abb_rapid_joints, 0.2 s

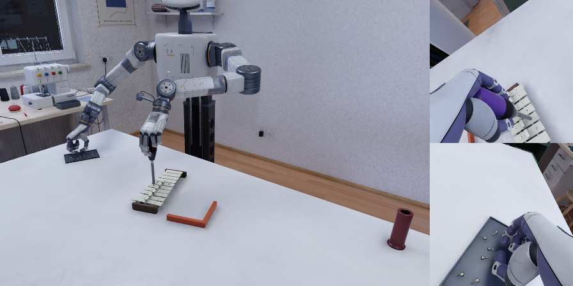R joints 1 55 -25 109 17 -55 83, 502 -348 16, 18 26 -95, 82 -57 0, 0, tips 17 36 106, 19 58 108, 6 44 74, -10 41 66, -21 39 59. L joints 79 36 -88 92 49 -67 63, 651 146 174, -1 0 -100, -100 0 1, 27, tips 15 -23 124, 24 -65 125, 6 -65 125, -10 -44 56, -22 -42 51. Torso joints 710. Base. Camera 1510 714 617, -87 -33 -38, -36 93 1
T_ROB_R: MoveAbsJ [1.0,54.8,-25.0,109.2,16.8,-54.8,83.0], vmax, fine, tool0;
T_ROB_R: g_MoveTo 0.4;
T_ROB_R: Set_thumb [17.4,35.6,106.0];
T_ROB_R: Set_index [18.6,58.4,108.0];
T_ROB_R: Set_middle [6.2,43.5,74.2];
T_ROB_R: Set_ring [-10.0,40.6,65.7];
T_ROB_R: Set_little [-21.2,39.5,59.4];
T_ROB_L: MoveAbsJ [78.9,36.5,-87.7,91.6,48.8,-66.8,63.3], vmax, fine, tool0;
T_ROB_L: g_MoveTo 27.2;
T_ROB_L: Set_thumb [14.6,-22.7,123.7];
T_ROB_L: Set_index [23.6,-64.7,125.2];
T_ROB_L: Set_middle [6.1,-65.1,125.3];
T_ROB_L: Set_ring [-10.1,-43.6,56.2];
T_ROB_L: Set_little [-21.6,-41.8,50.6];
Set_torso [710.5];
Set_base [0.0,0.0,0.0];

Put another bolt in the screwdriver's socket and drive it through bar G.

T_ROB_R: MoveAbsJ [0.9,54.8,-24.9,109.2,16.8,-54.8,83.0], vmax, fine, tool0;
T_ROB_R: g_MoveTo 0.6;
T_ROB_R: Set_thumb [17.5,35.8,106.0];
T_ROB_R: Set_index [18.5,58.5,108.0];
T_ROB_R: Set_middle [6.2,43.5,74.3];
T_ROB_R: Set_ring [-10.0,40.7,65.1];
T_ROB_R: Set_little [-20.9,39.1,59.5];
T_ROB_L: MoveAbsJ [78.7,36.5,-87.6,91.5,48.7,-66.7,63.3], vmax, fine, tool0;
T_ROB_L: g_MoveTo 12.4;
T_ROB_L: Set_thumb [17.5,-57.6,109.7];
T_ROB_L: Set_index [21.3,-49.6,120.2];
T_ROB_L: Set_middle [5.3,-50.2,118.5];
T_ROB_L: Set_ring [-10.1,-43.5,55.9];
T_ROB_L: Set_little [-21.2,-41.6,51.2];
Set_base [0.0,0.2,0.0];
